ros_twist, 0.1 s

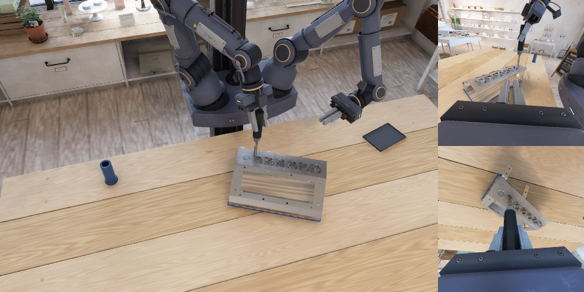R 442 -71 268, 36 12 -93, -32 95 0, 28. L 408 189 190, 25 -95 -16, -97 -25 1, 7. Base. Camera 1204 -411 1092, -64 17 -75, 27 96 -1

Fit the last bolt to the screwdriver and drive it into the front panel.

right_twist: {linear: {x: 0.002, y: 0.004, z: 0.064}, angular: {x: 0.00, y: 0.00, z: 0.00}}
right_gripper: {position: 0.000}
left_twist: {linear: {x: 0.000, y: 0.000, z: 0.000}, angular: {x: 0.00, y: 0.00, z: 0.00}}
left_gripper: {position: 0.009}
cmd_vel: {linear: {x: 0.000, y: 0.000}, angular: {z: 0.00}}
